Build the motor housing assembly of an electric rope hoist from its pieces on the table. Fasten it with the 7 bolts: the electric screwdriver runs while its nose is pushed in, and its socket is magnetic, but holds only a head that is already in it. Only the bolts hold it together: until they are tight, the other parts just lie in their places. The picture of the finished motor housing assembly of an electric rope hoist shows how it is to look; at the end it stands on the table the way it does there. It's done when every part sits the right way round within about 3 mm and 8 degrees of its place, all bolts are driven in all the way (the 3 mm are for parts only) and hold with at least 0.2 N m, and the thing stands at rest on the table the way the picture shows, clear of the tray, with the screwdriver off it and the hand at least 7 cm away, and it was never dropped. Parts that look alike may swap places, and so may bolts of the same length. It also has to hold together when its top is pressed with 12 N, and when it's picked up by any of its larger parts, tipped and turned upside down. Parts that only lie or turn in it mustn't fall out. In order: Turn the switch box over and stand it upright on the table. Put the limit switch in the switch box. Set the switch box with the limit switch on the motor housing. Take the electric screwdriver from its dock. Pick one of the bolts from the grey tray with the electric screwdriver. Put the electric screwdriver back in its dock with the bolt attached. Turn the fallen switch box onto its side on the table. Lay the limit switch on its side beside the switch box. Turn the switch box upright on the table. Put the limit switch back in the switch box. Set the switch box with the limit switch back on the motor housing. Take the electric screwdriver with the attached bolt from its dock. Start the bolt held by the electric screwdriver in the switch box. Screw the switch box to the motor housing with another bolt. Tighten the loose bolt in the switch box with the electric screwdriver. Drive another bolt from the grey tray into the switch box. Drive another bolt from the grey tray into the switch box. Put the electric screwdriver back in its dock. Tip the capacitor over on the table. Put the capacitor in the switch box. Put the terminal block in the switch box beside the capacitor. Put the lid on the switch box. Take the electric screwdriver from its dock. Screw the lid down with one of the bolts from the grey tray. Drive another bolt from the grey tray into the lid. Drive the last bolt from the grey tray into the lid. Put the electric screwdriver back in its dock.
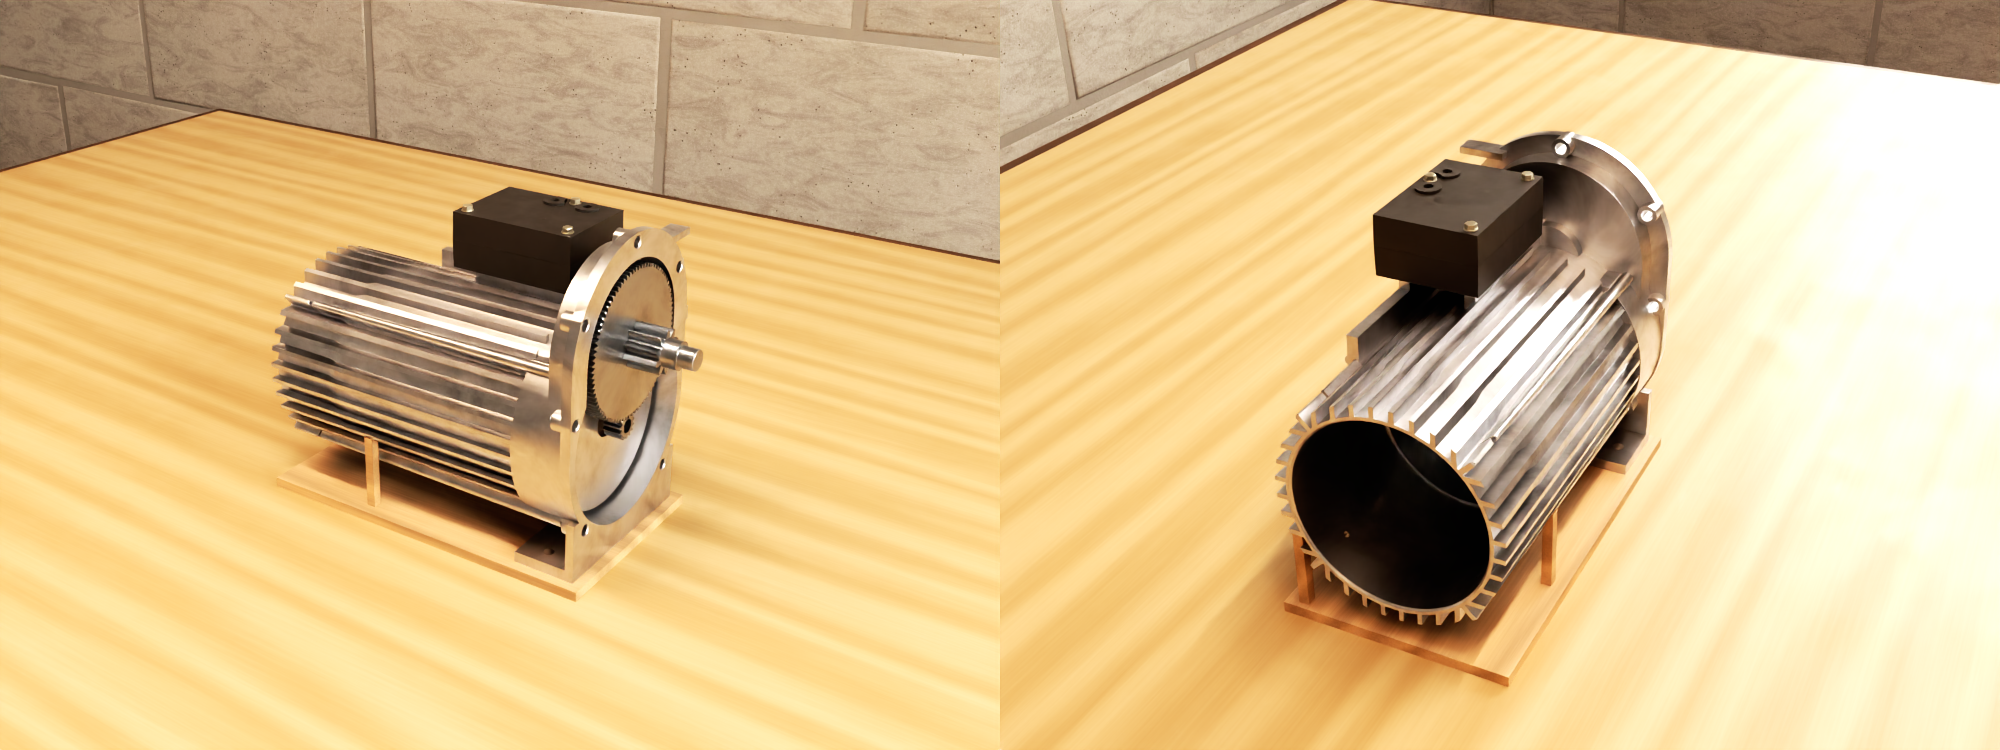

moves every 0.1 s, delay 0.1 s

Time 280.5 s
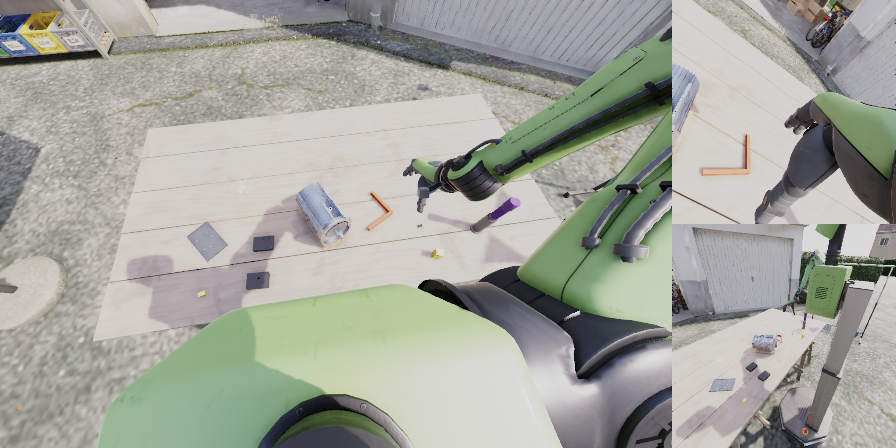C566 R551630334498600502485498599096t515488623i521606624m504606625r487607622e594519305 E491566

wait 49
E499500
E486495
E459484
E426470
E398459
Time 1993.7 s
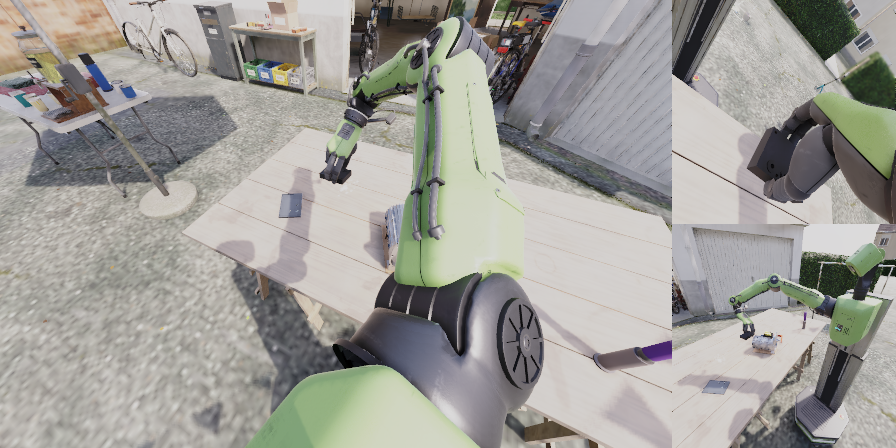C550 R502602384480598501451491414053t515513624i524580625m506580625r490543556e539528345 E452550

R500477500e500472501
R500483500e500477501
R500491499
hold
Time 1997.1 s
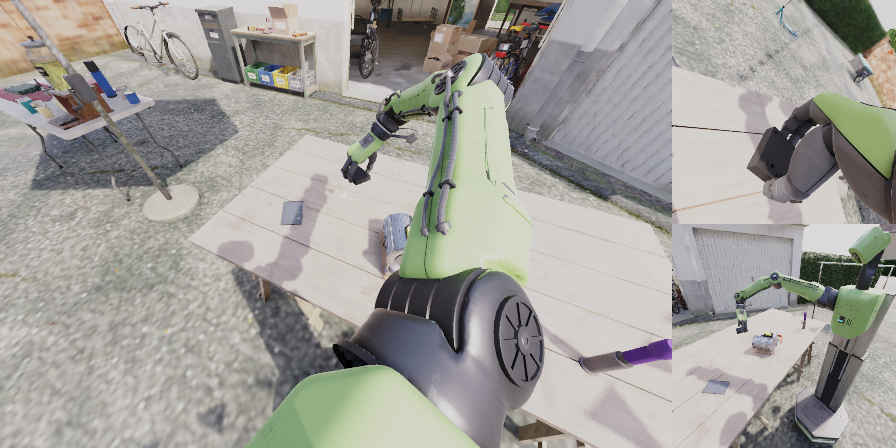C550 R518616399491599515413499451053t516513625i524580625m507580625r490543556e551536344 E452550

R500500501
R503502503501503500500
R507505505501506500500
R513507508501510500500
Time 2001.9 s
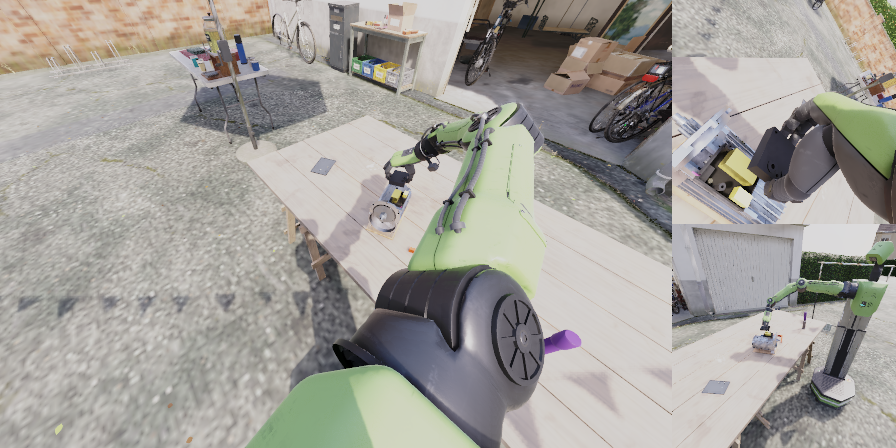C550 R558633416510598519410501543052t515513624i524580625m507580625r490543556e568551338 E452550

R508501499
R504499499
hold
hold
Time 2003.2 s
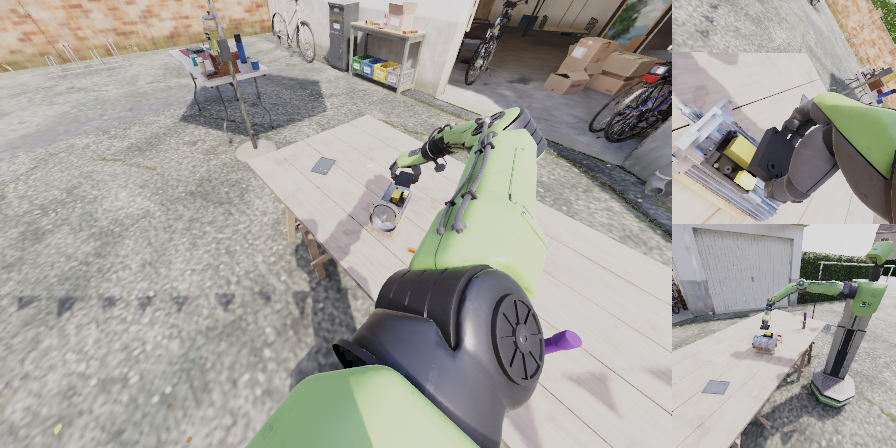C550 R562633415511598518410502544052t515513624i524580625m507580625r490543556e570552337 E452550

hold
hold
Rt501508500
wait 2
Rt501509499
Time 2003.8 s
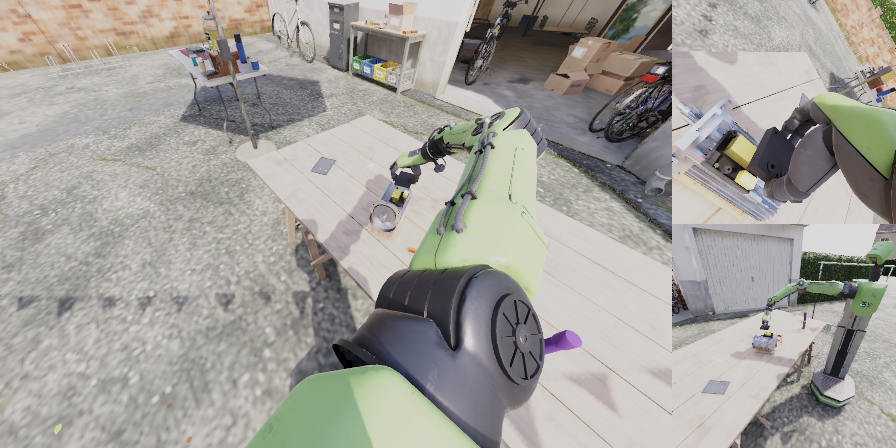C550 R562634415511598518411502545053t515513625i524580625m507580625r490543556e570552337 E452550

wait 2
Ri499495500
hold
Rt500508499
hold
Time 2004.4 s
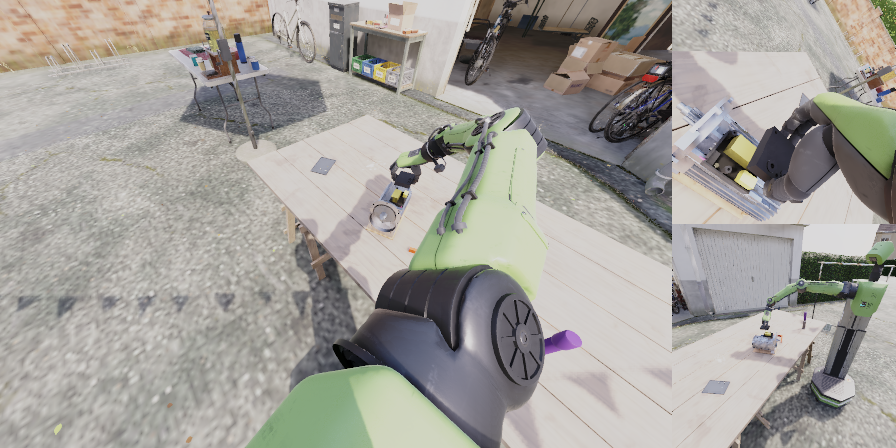C550 R562634415511598518411501545052t516513625i523580625m507580625r490543556e570552337 E452550

hold
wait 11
Ri500496499
hold
hold
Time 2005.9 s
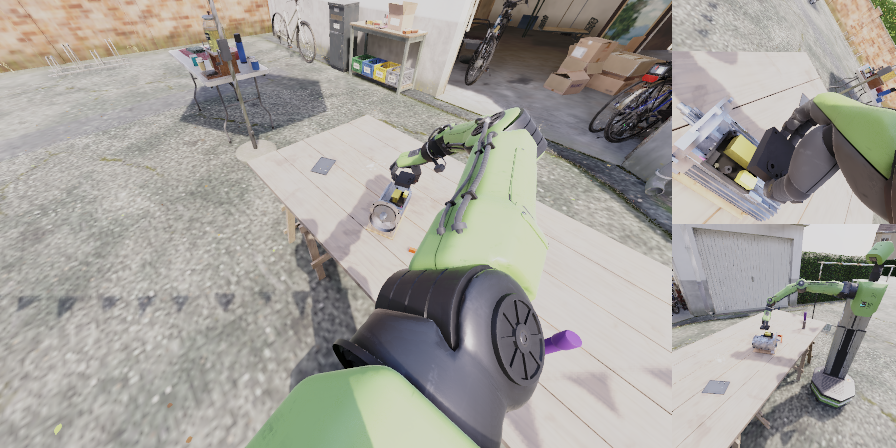C550 R562634415511598518411501545052t516513624i523580625m507580625r490543556e570552337 E452550

hold
hold
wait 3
R499500498499499501500
R497501493498498503500
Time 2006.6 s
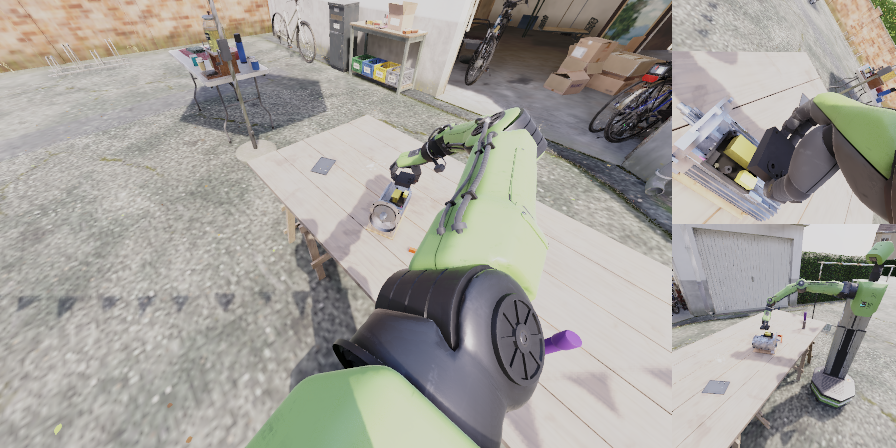C550 R562634415511598518411501545052t516513624i524580625m507580625r490543556e570552337 E452550

R496504488496498505500t499508500
R495508488497499504500
R495511490
R495515493501500499500t501509499
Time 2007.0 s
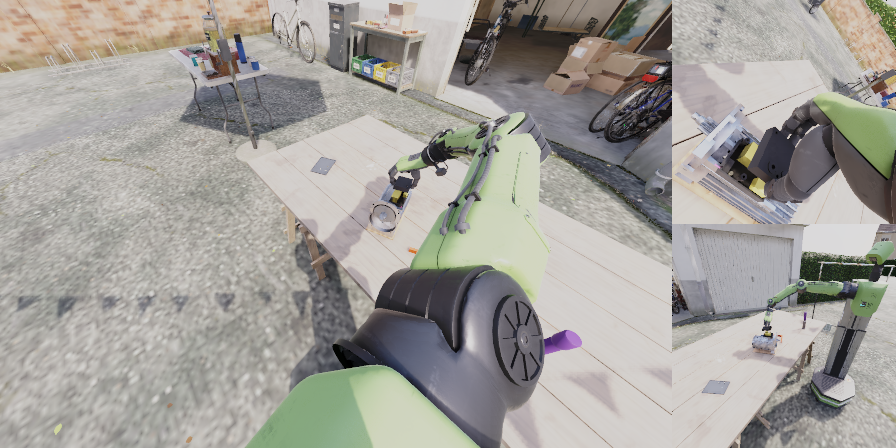C550 R560637411505599515410498543053t515513625i524580625m507580625r490543556e571553336 E452550

R497516496502501498500
R499511498501501498500
hold
hold
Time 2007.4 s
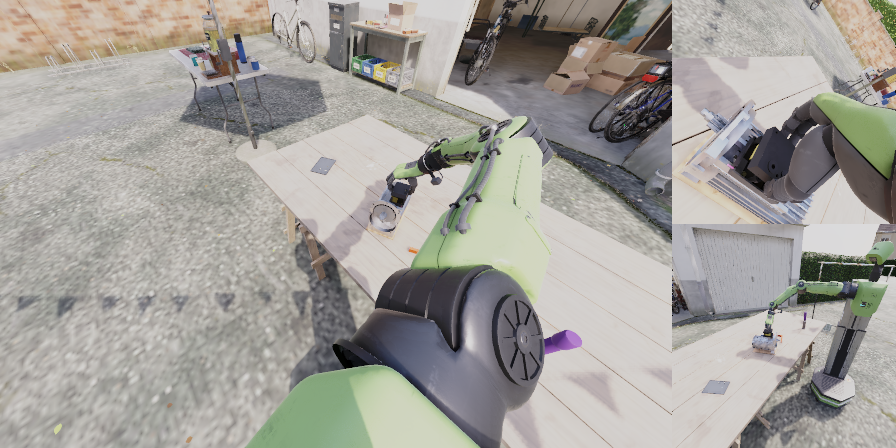C550 R560642409508598516410500544052t515513624i524580625m507580625r490543556e573554335 E452550

hold
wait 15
Rt501508499
hold
hold
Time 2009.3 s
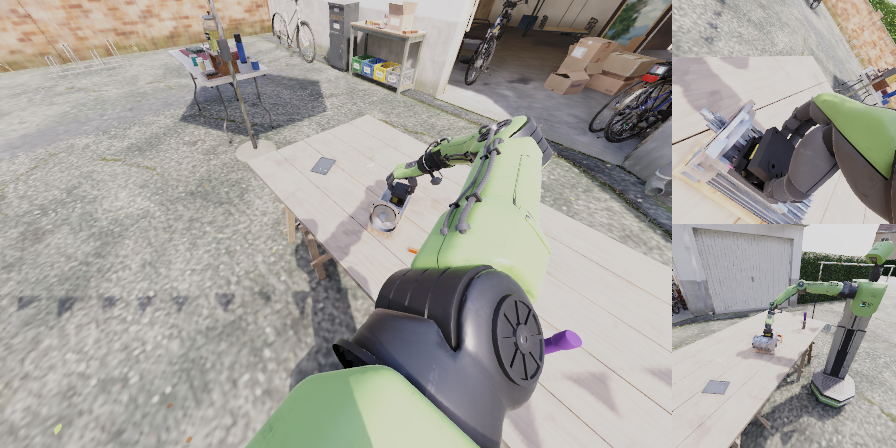C550 R560642409508598516410500544052t515513624i524580625m507580625r490543556e572554335 E452550

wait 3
Rm499496499
hold
hold
Rm500496499
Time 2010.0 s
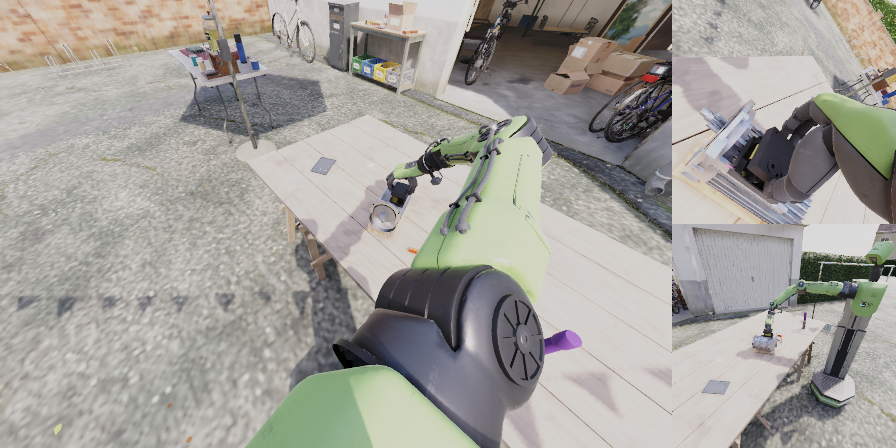C550 R560642409508598516410500544052t516513624i524580625m506580625r490543556e572554335 E452550

hold
hold
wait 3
R500498500
R500494500e500495500
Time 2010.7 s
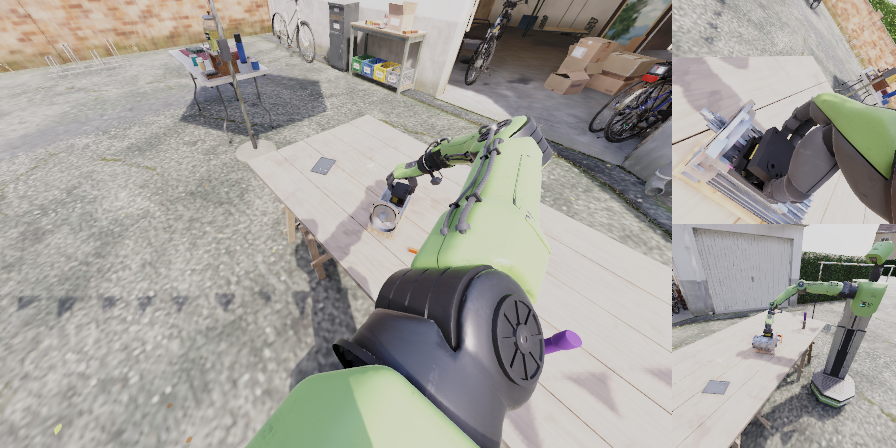C550 R560642409508598516410500544052t516513624i524580625m506580625r490543556e572554335 E452550

R500491499
R499493499
hold
Rt500509500
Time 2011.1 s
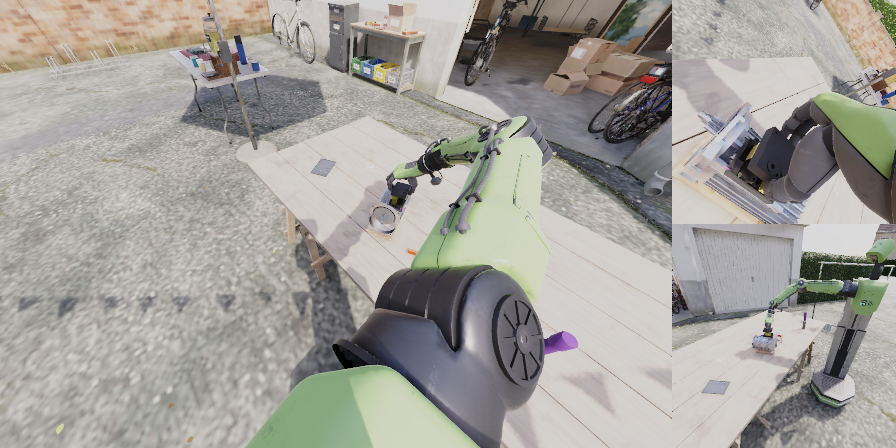C550 R560642409508598516410500544052t516513624i524580625m506580625r490543556e573554335 E452550

hold
hold
hold
hold
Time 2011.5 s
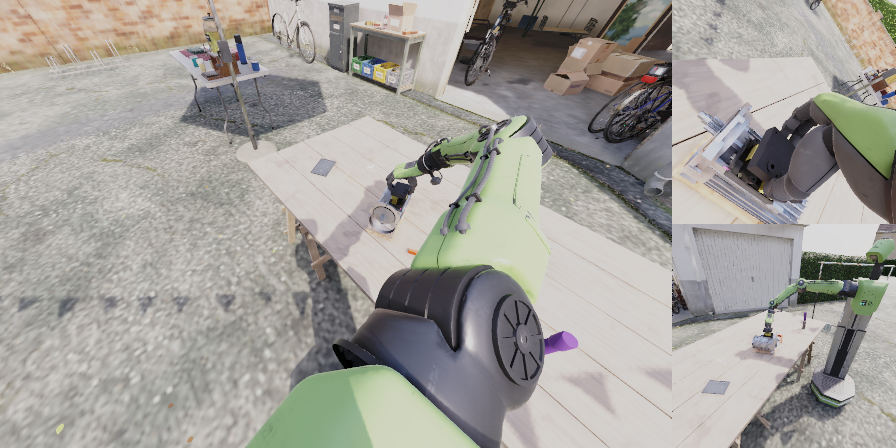C550 R559642409508598516410500544052t516513625i524580625m506580625r490543556e572554335 E452550

R500504499502500499500
R500510499504500498500
R499512498504501498500
R498509499503501498500t499509499
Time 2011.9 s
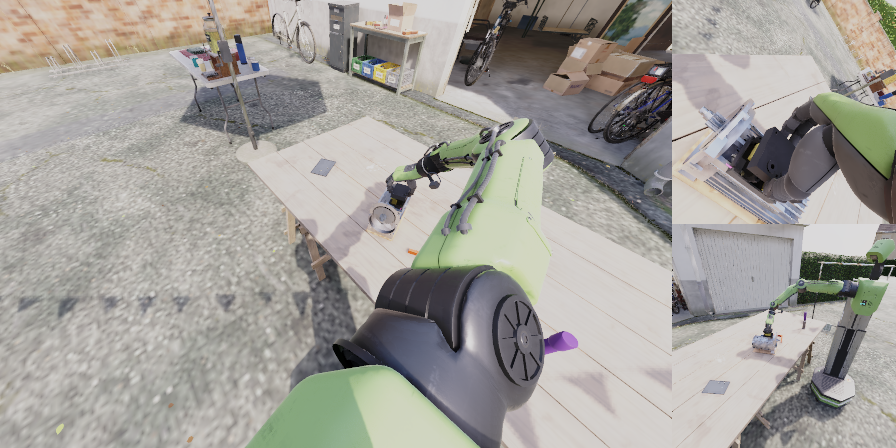C550 R560644409510598520410500544052t516513625i524580625m506580625r490543556e573555334 E452550

R499505499502501498500
hold
Rt501508499
hold
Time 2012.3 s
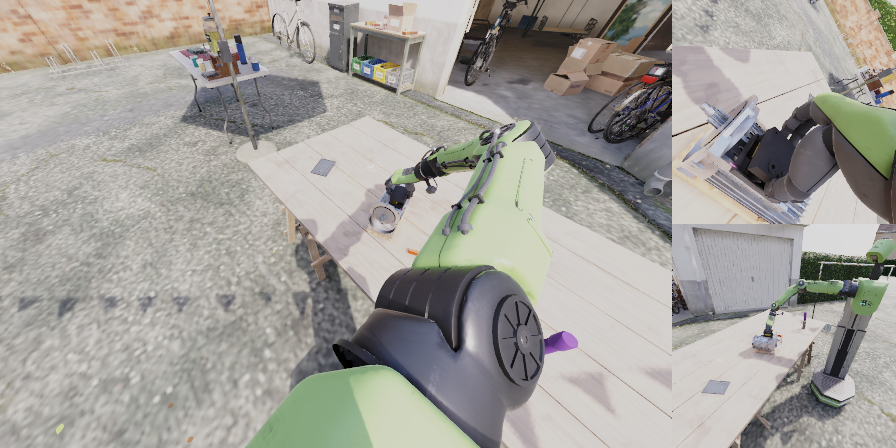C550 R559647409512597522411501545052t515513625i524580625m506580625r490543556e574555334 E452550

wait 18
Rm501496499
hold
hold
hold
hold
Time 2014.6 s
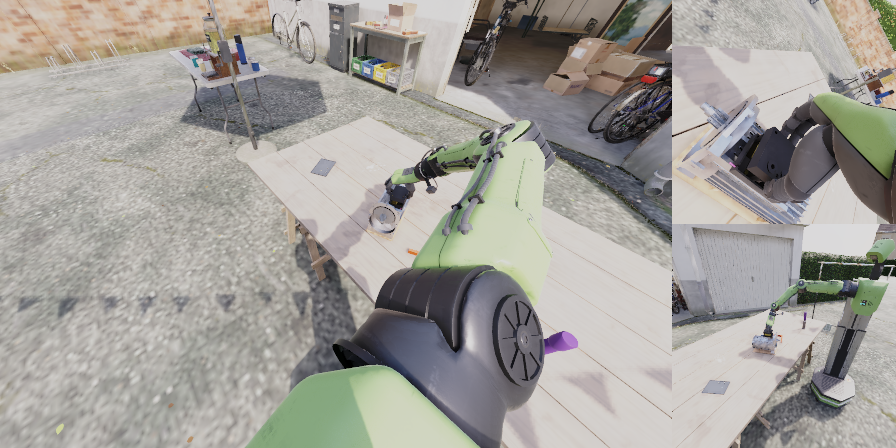C550 R559647409512597522411501545052t515513624i524580625m507580625r490543556e574555334 E452550

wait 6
R499501500500500499500
R499503500500501498500
R499503500501501498500m499496499
hold
hold
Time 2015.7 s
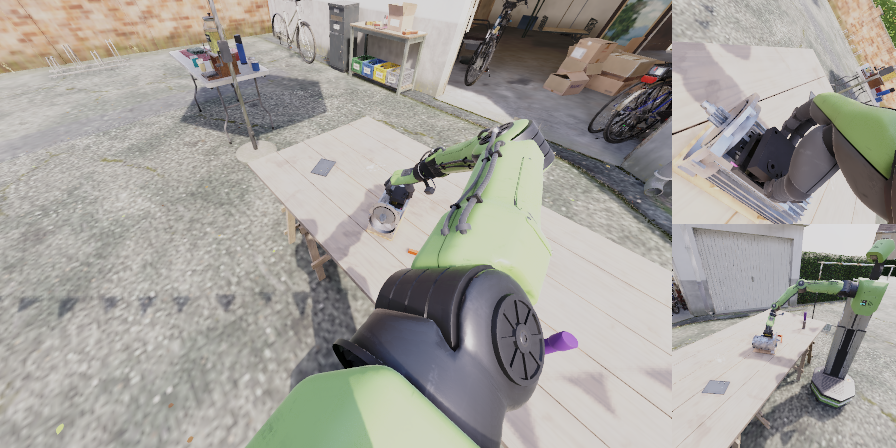C550 R559648409514597522411502546052t515513624i524580625m507580625r490543556e574555334 E452550

R500500499
hold
R499500498499500501500
R499500497
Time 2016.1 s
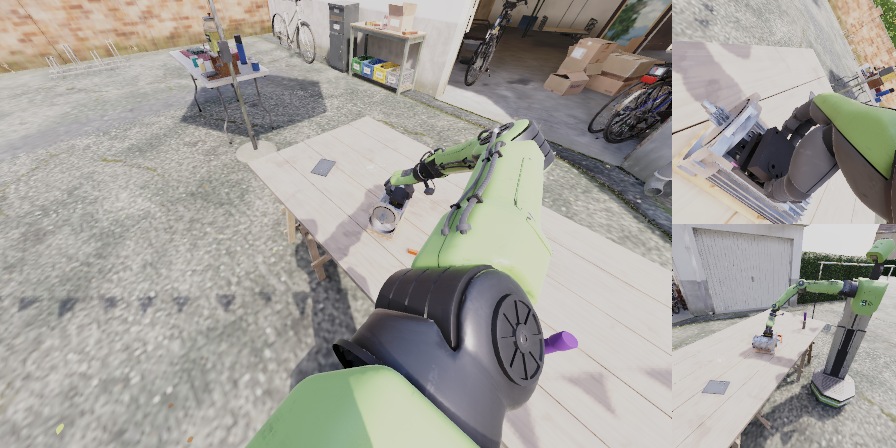C550 R559648409514596522411502546052t515513624i524580625m506580625r490543556e574555334 E452550

hold
R499500498
hold
hold
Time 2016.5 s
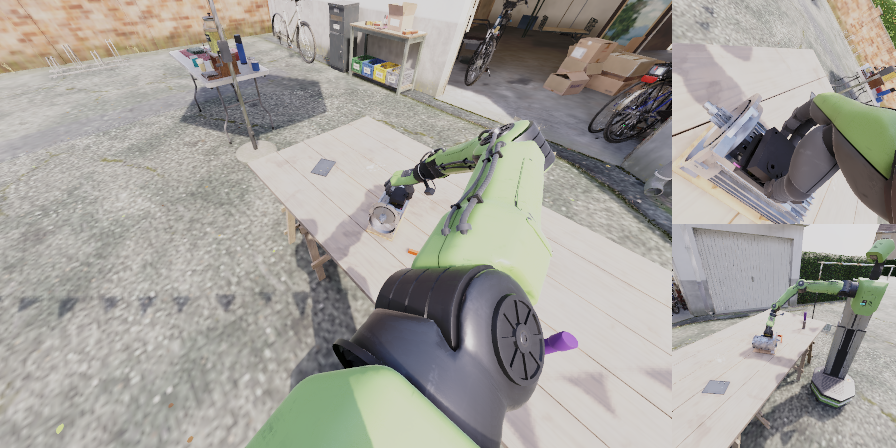C550 R559648408513597521411502546052t515513624i523580625m506580625r490543556e574555334 E452550

R500500500
R500500501501500499500
hold
hold
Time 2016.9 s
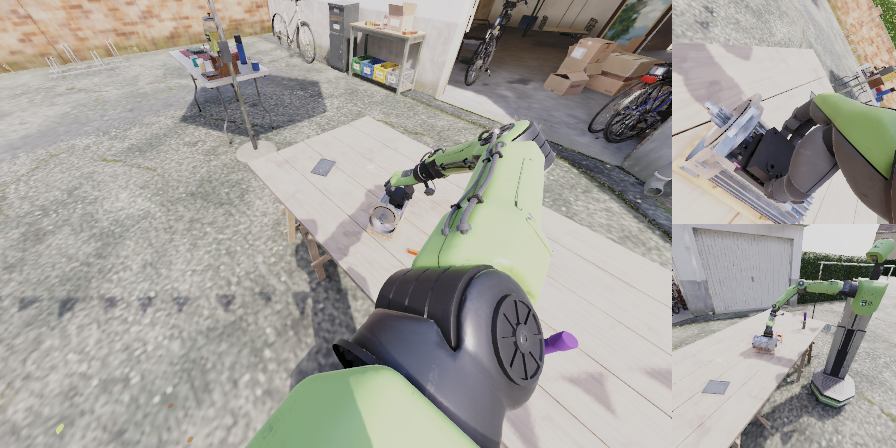C550 R559648409514597522411502546052t515513624i523580625m506580625r490543556e574555334 E452550

R499500500m500497500
hold
hold
hold
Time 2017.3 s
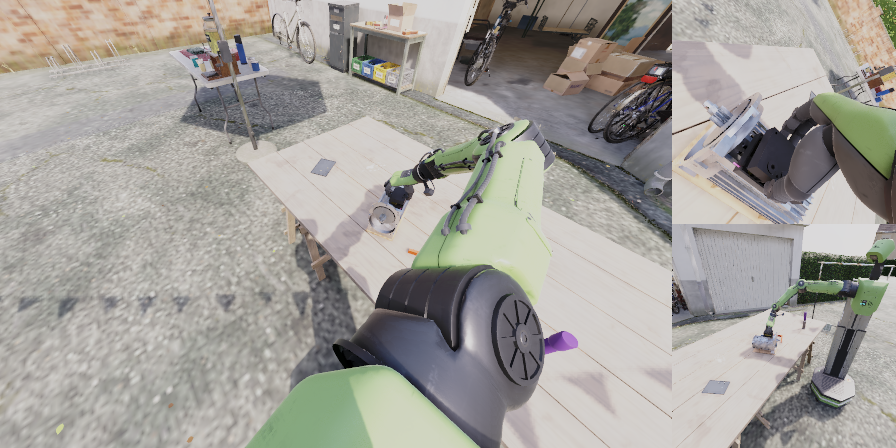C550 R559648409514596522411502546052t515513624i524580625m506580625r490543556e574555334 E452550

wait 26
Rm501497499
R500499499i499496500
hold
R501500499
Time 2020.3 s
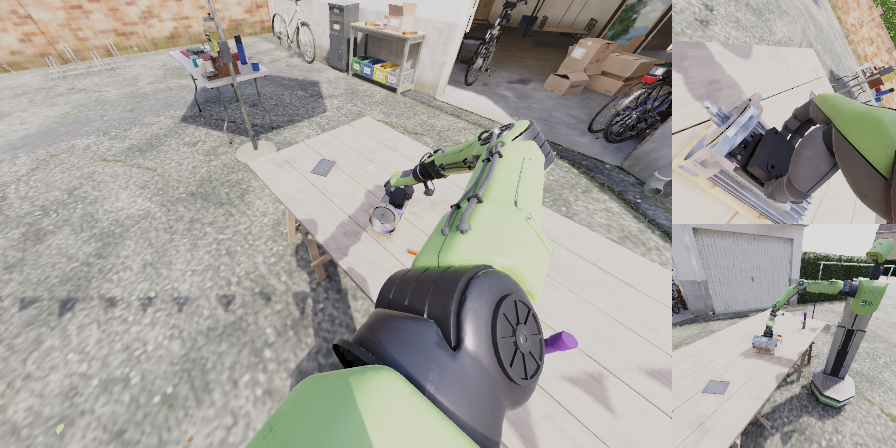C550 R559648409514596522411502546052t515513624i523580625m507580625r490543556e574556334 E452550

hold
hold
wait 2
R501501500
R500501500
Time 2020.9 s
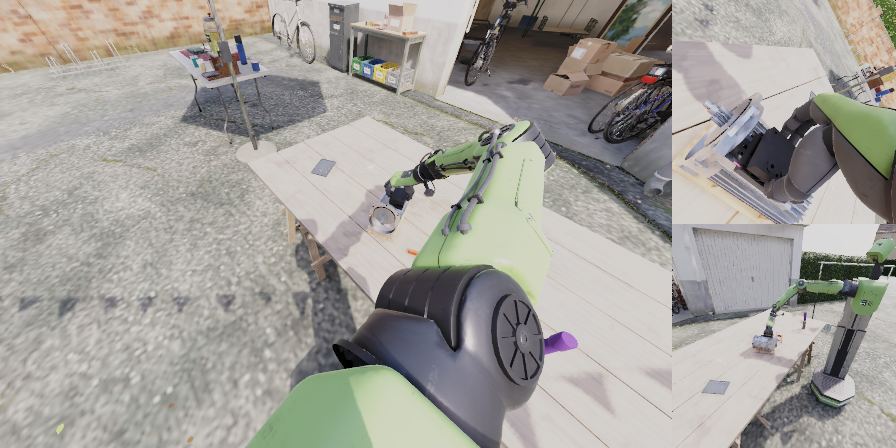C550 R559648409514596522411502546052t515513624i523580625m507580625r490543556e574555334 E452550

R499501500500500499500
hold
Rm499496500
hold
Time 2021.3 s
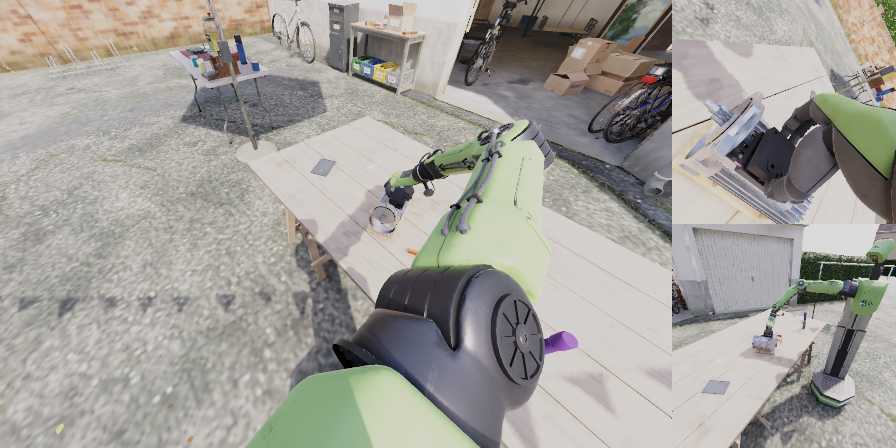C550 R559649409515596522411503546052t515513624i523580625m507580625r490543556e574555334 E452550

hold
hold
hold
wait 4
Ri500496500
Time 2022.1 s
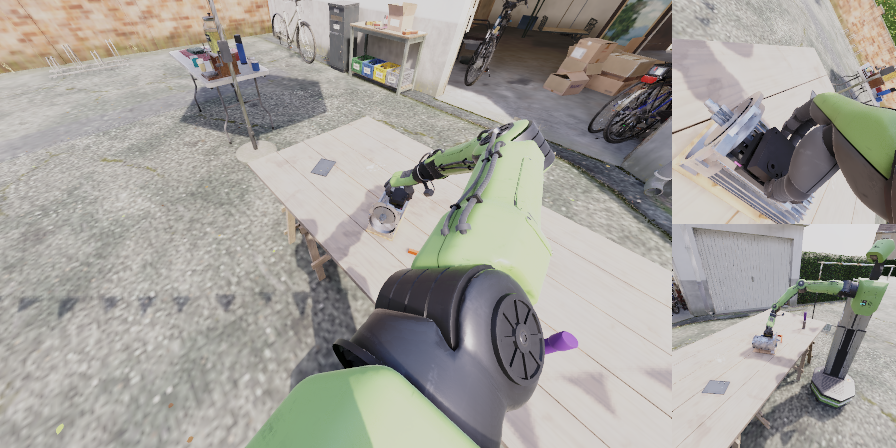C550 R559649409515596522411503546052t515513624i523580625m506580625r490543556e574555334 E452550

hold
hold
Rt500508500
hold
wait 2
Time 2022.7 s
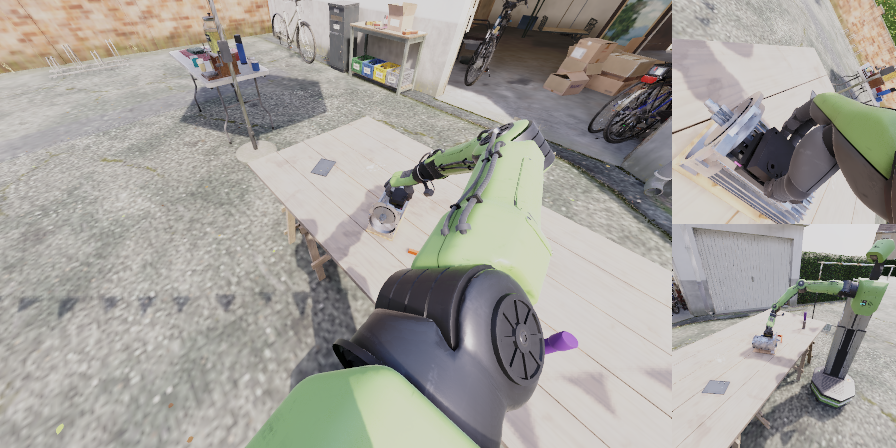C550 R559649409515596522411503546052t515513625i523580625m506580625r490543556e574555334 E452550

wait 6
Rt499508499
hold
Rt500508499
hold
hold
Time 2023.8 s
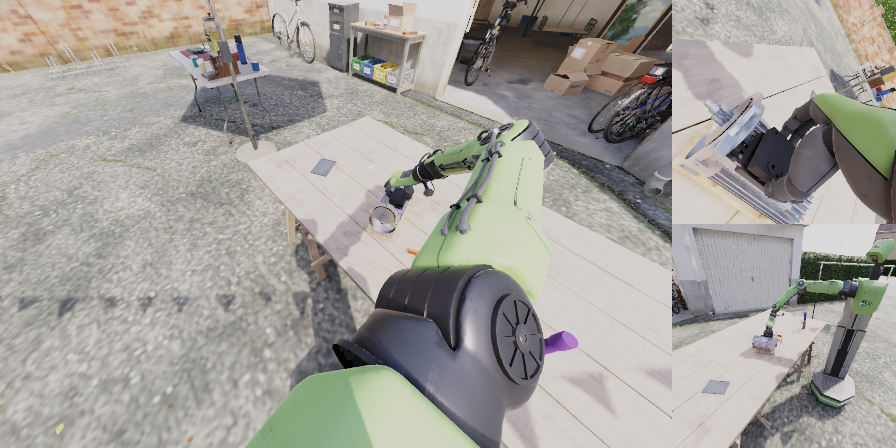C550 R559649409515596522411503546052t515513624i523580625m506580625r490543556e574555334 E452550

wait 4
R500501499501501501500
R500502499502501501500
R500502500502501501500
R500501500501501500500
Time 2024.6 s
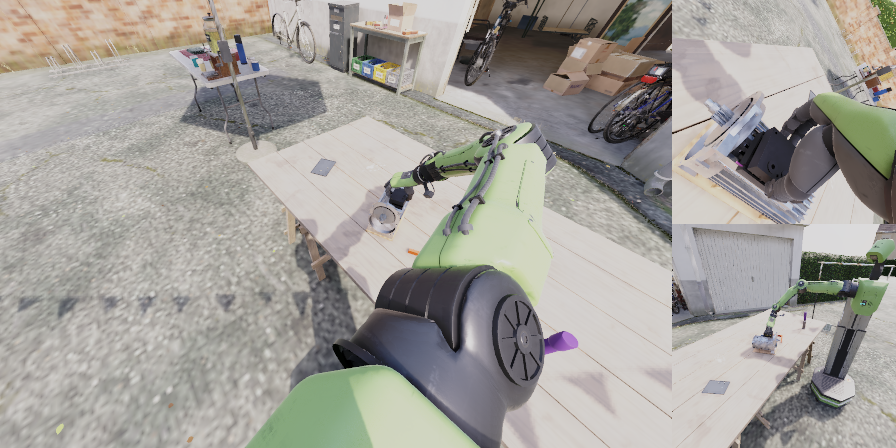C550 R559649409514596524412501547052t515513624i523580625m506580625r490543556e575556333 E452550

R499500500500500499500
R498501500500500498500
hold
R499500500500501499500t501508500
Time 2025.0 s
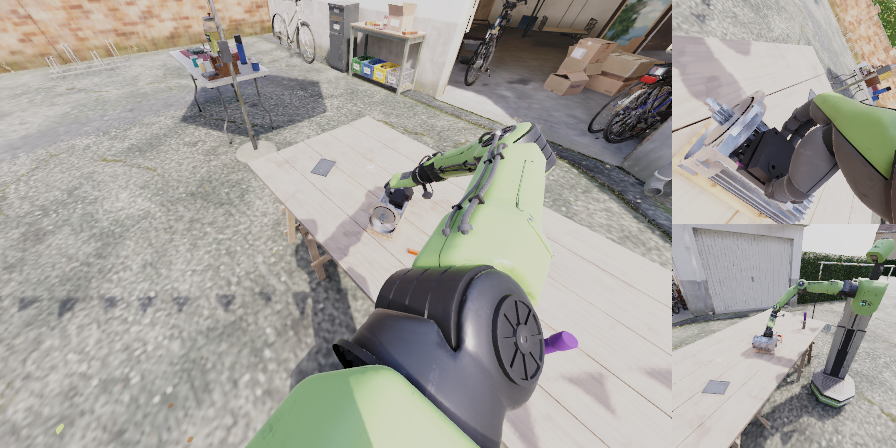C550 R559650409516596524412503547052t514513624i523580625m506580625r490543556e574556333 E452550

hold
hold
Rt502509499
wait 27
R500500499502500502500
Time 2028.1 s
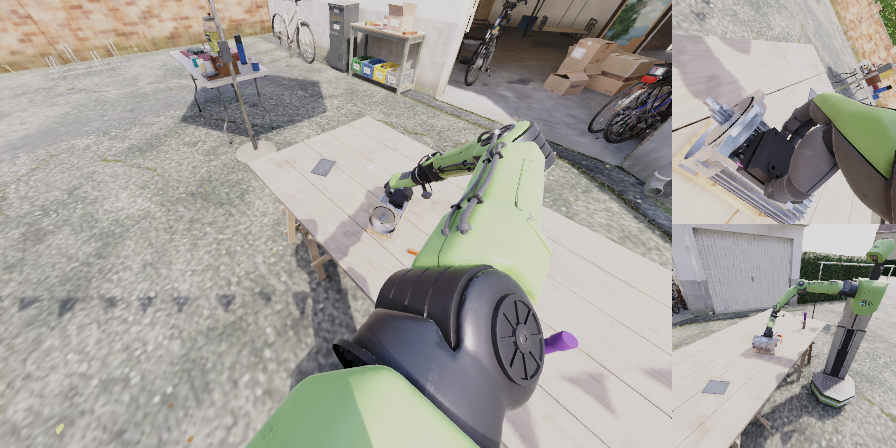C550 R559650409516596524412503548052t515512624i523579625m506580625r490543556e574556334 E452550

R501500499504500506500
R501501499504500506500
hold
R500501501501500500500
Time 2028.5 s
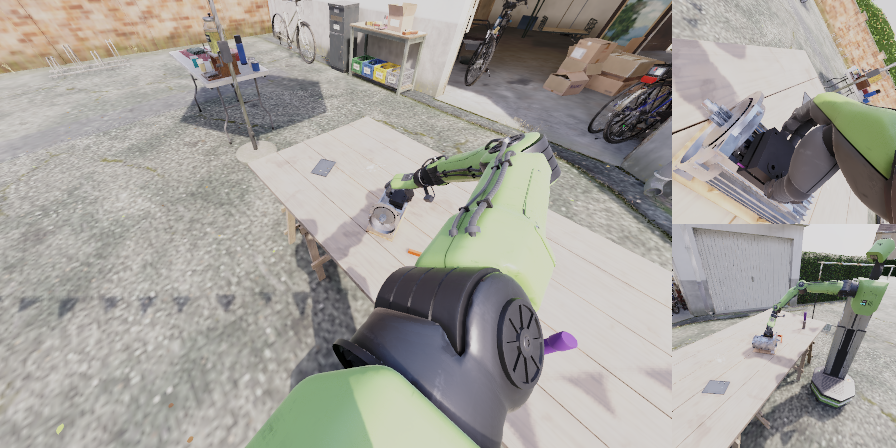C550 R559650409510595528412496548052t515513624i523580625m506580625r490543556e577559331 E452550

R499502501501500500500
R499502500501500500500
hold
hold
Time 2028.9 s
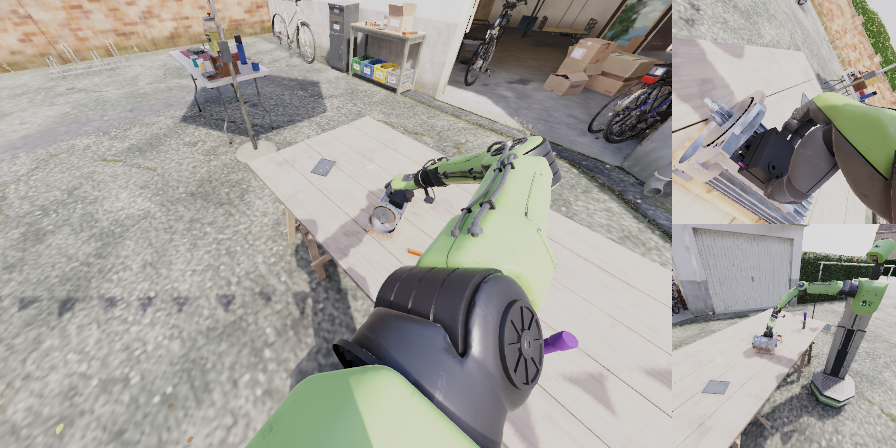C550 R559650409510595529412495547052t515512624i523579625m506579625r490543556e578560330 E452550

hold
hold
hold
hold
hold
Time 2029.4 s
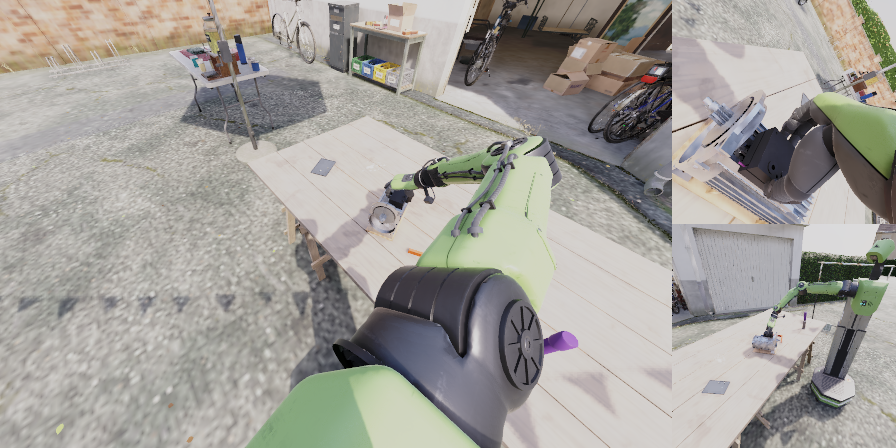C550 R559651409510595529412495547052t515512624i523579625m506579625r490543556e578560330 E452550

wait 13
Rt500509500
hold
hold
Rt501509499
hold
hold
hold
hold
hold
hold
hold
hold
R500500500501500499500
R500501499
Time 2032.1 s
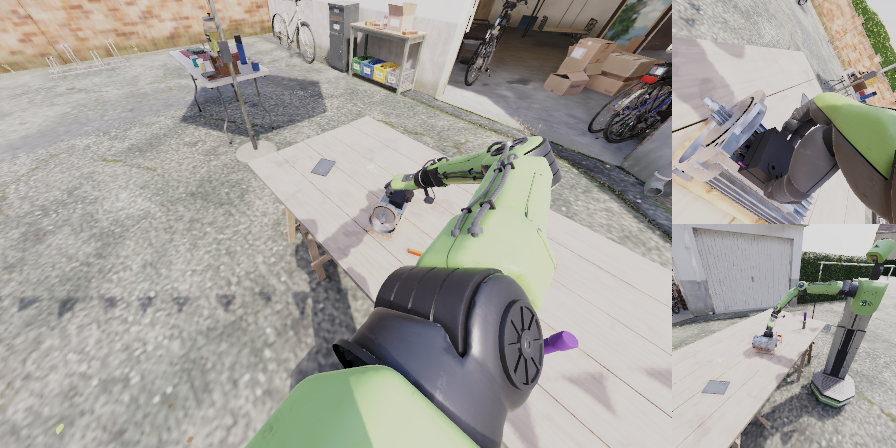C550 R559651409510595529412495547052t515512624i523579625m506579625r490543556e578560330 E452550

R499501499501499499500
R499502499
hold
hold
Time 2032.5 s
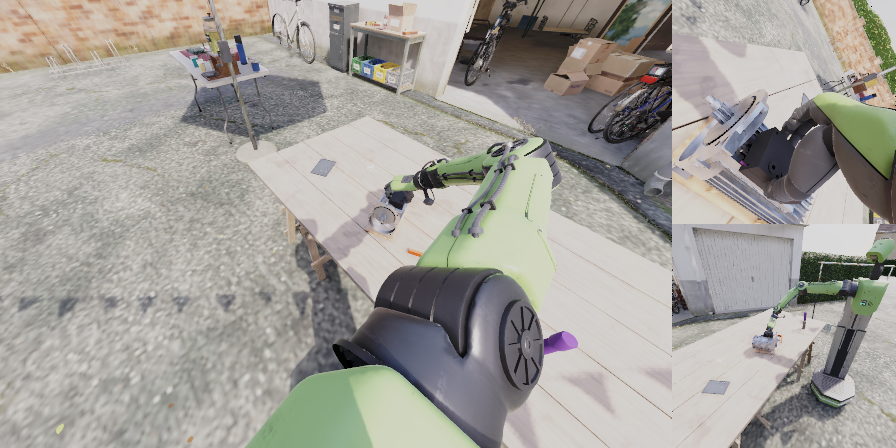C550 R559652409511595531412495546052t515512624i523579625m506579625r490543556e578560330 E452550

hold
R500501500
hold
hold
hold
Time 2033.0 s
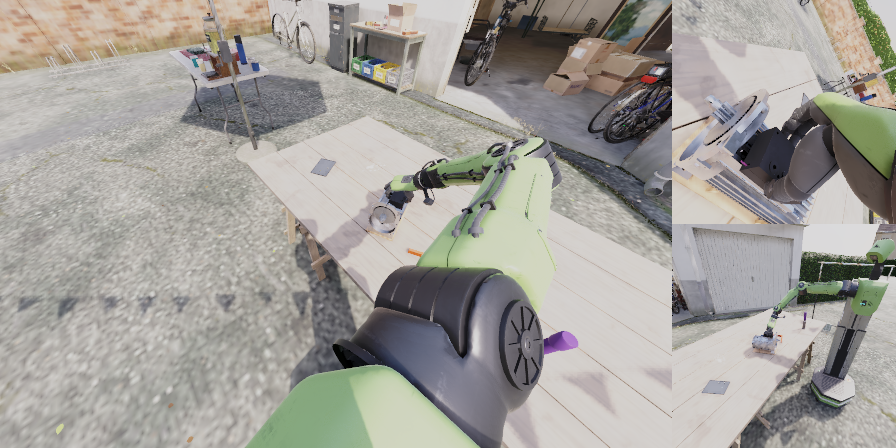C550 R559651409511595531412495546053t515512624i523580625m506580626r490543556e578560330 E452550

hold
hold
hold
hold
hold
hold
Rt500504500i500498500m500498500
Rt500499500i500499500m500499500
Ri500501500m500501500
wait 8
Rt501501500
Rt501502500
hold
hold
hold
hold
Rt500502500
hold
hold
hold
hold
hold
Ri500499500
hold
hold
hold
hold
hold
hold
Rt499502500
hold
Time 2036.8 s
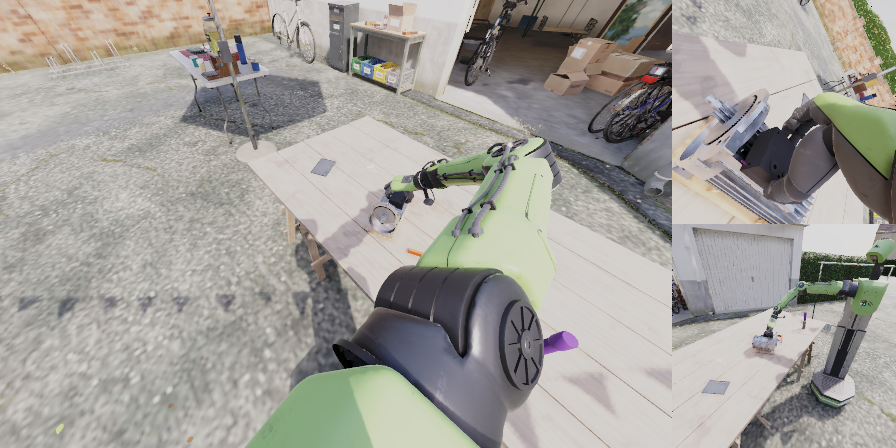C550 R559652409511595531412495546054t515511624i523581625m506581626r490543556e578560330 E452550

hold
Rt500499500i500502500m500502500
Rt500493500i500508500m500509500r500499504
Rt500492500i500509500m500508500r500499505
Rt500495500i500505500r500499505
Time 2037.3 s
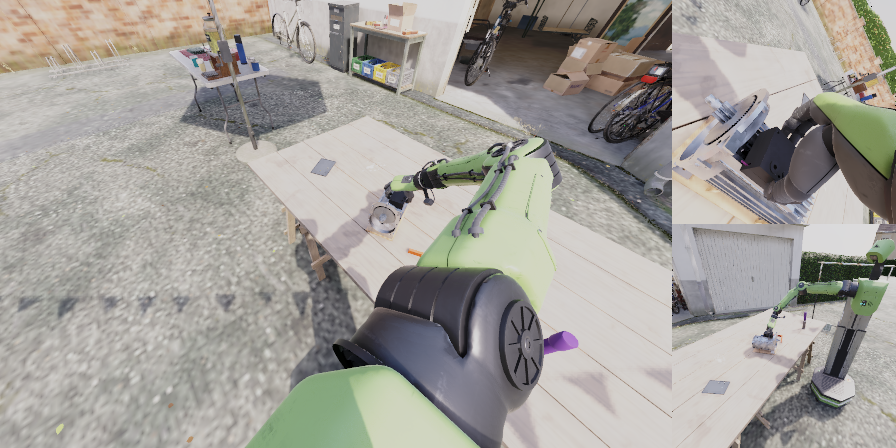C550 R559652409511595531412495546060t515509624i523584625m506584626r490542557e578560330 E452550

Rm500501500r500499505
Rr500499504
Rr500499503
hold
